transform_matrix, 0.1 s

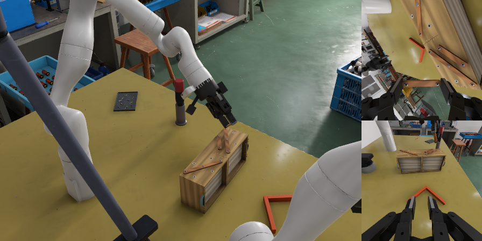R 386 -318 186, 1 83 -55, 100 1 3, 26. L 451 26 213, -1 -74 -67, 40 62 -68, 73. Camera -348 -544 945, 57 56 -60, 68 -73 -4
right matrix: -0.028 1.000 0.005 0.386 0.554 0.011 0.833 -0.318 0.832 0.026 -0.554 0.186; gripper: 0.026
left matrix: -0.918 0.396 -0.010 0.451 0.273 0.616 -0.739 0.026 -0.287 -0.681 -0.673 0.213; gripper: 0.073

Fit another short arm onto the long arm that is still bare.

right matrix: -0.035 0.999 0.001 0.381 0.653 0.022 0.757 -0.372 0.757 0.027 -0.653 0.175
left matrix: -0.886 0.464 0.000 0.456 0.360 0.688 -0.630 0.025 -0.292 -0.558 -0.776 0.207; gripper: 0.068
